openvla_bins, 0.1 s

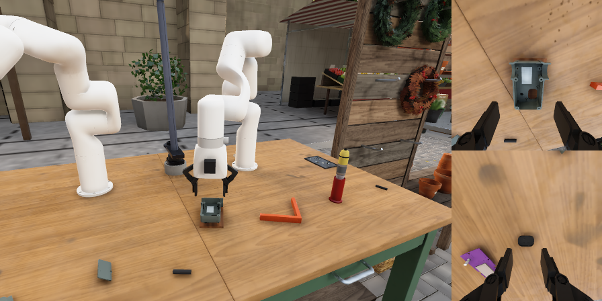R -650 244 483, -3 94 34, 11 34 -94, 44. L -49 124 778, -3 94 33, 100 2 3, 80. Camera 480, 3 -94 -33

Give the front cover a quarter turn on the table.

127 129 128 128 128 128 126 128 128 128 128 128 128 231
